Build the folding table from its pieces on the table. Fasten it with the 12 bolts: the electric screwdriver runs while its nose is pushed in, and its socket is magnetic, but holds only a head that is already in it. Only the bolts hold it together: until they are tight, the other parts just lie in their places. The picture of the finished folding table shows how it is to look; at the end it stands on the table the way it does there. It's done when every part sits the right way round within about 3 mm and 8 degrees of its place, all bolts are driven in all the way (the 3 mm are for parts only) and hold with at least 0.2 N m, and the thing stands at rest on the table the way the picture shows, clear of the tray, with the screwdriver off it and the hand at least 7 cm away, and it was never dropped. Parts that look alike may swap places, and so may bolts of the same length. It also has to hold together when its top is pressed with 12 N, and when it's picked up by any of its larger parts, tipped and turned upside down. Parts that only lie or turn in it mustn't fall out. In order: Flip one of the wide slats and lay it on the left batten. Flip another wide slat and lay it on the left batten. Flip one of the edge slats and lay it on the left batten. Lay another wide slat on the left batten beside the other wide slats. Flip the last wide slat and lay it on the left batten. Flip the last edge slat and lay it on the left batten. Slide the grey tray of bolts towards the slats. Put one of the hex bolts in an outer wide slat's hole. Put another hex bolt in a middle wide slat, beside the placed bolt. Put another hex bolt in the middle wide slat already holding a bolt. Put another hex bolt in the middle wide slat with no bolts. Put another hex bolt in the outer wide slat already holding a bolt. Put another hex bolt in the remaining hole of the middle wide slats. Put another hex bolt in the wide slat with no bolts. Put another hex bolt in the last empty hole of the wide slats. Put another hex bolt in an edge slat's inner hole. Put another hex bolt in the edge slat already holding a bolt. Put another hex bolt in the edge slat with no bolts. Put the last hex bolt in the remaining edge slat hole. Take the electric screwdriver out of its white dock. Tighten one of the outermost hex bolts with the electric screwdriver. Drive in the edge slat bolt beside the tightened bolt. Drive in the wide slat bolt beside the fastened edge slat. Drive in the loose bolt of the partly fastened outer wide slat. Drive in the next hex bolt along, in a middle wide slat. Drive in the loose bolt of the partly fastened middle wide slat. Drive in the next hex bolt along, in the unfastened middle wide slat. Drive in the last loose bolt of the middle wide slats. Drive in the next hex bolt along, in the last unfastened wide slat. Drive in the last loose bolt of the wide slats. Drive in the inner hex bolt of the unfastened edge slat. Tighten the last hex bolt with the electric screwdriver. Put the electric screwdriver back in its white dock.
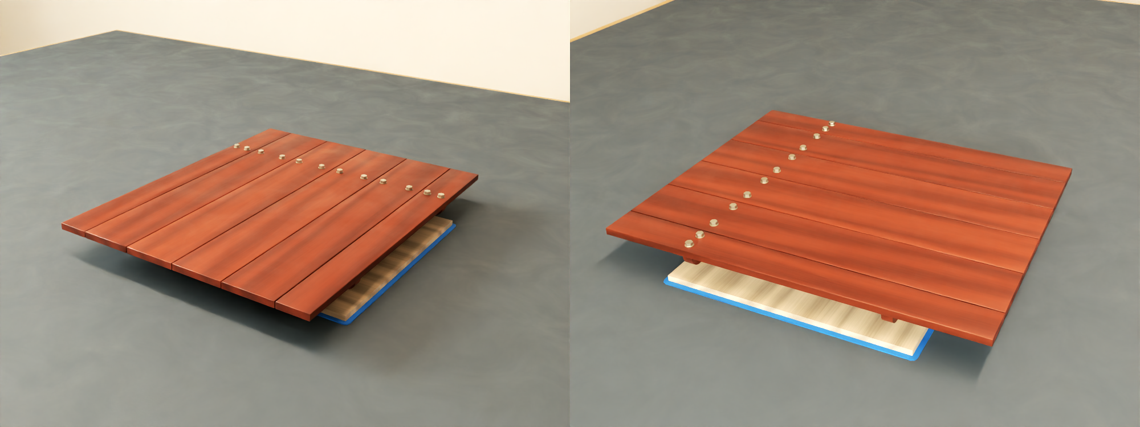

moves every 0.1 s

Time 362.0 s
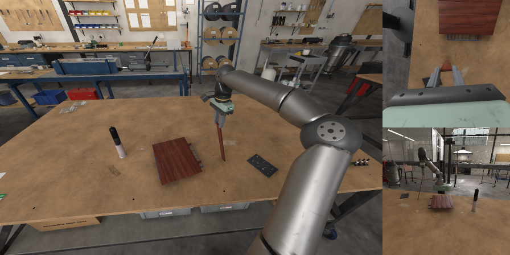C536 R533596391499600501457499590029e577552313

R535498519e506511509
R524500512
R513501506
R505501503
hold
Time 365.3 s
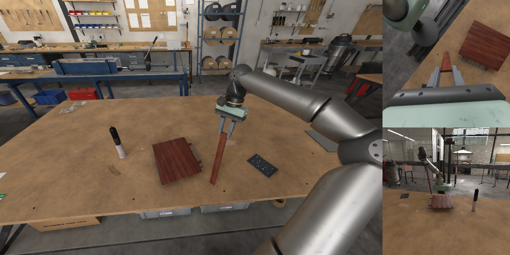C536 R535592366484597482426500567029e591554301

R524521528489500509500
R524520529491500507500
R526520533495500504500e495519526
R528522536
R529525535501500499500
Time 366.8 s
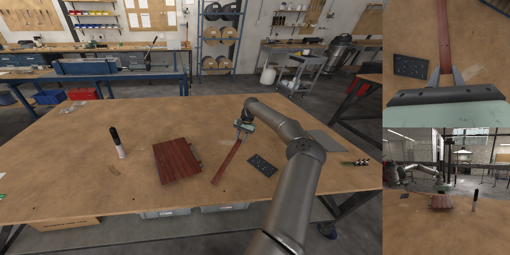C536 R572644412491599490425500567029e589585329

R508545512508500494500e508516501
R506542508507500495500
R504535505505500497500
R503526502503500498500
R502519501
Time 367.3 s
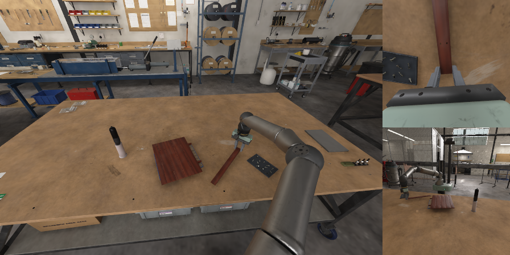C536 R575664415499600500425499566029e592591330

R502516501501500499500
R501512501
R500505500
R500501500
hold
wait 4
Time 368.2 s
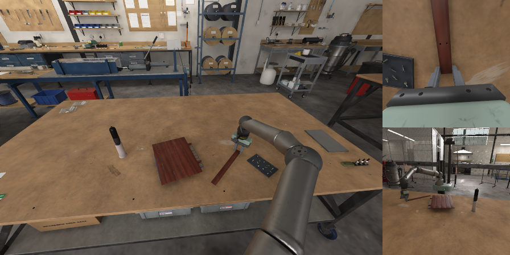C536 R575669415499600501425499566029e593593331

R500501500500501500517
hold
R500501500500500500500
hold
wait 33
R497498498
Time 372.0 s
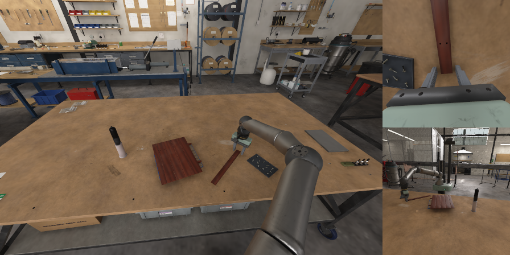C536 R576669415499600501426499567046e593593330

R493493494
R487490485
R478494474e510483485
R472497467
R472499465
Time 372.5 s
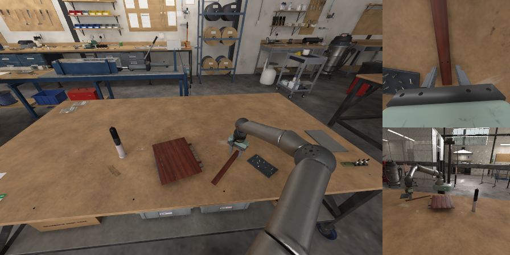C536 R568667407499600501426499567046e596586325

R472500465
R472500466
R477502472
R484504481e501495495
R491505489
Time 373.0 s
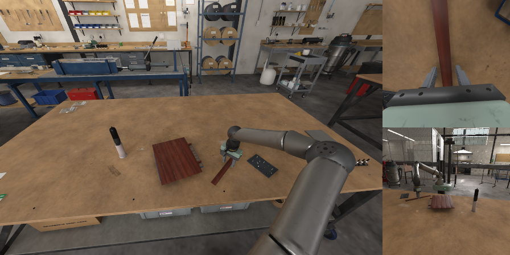C536 R554667390500600501426499567046e597577319

R496504496
hold
hold
R500500500
hold
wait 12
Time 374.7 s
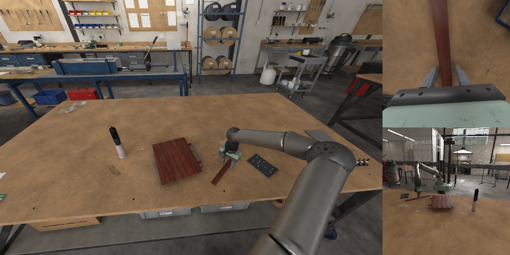C536 R552669388499600500426499567046e597578319

R500500500500500500493
hold
R500500500500500500493
hold
R500500500500500500493
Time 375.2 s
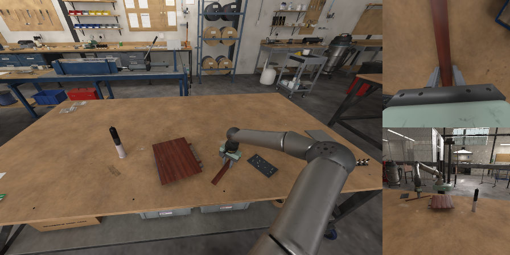C536 R552669388499600500426499567028e597578319

hold
R500500500500500500493
hold
R500498500
R500487500
R498474501500499500500
R492462503500495500500e495486494
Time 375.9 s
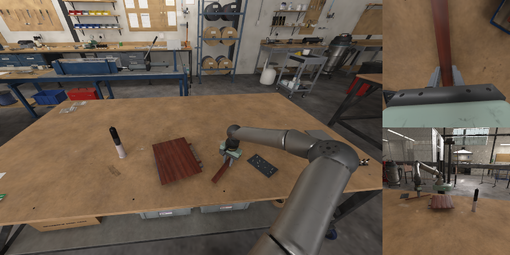C536 R552663388499600501425499566028e596574317

R484458506500490500500
R474465510500484500500
R464477515500478500500
R458489519500474500500
R456497520500473500500e478516530
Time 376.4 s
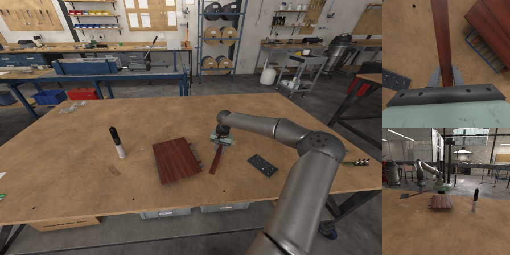C536 R537647394499600500407499537028e587572323

R456501520500473500500
R456502520500472501500
R457502519500472500500
R459505518500474500500
R463512516500477500500e472521522
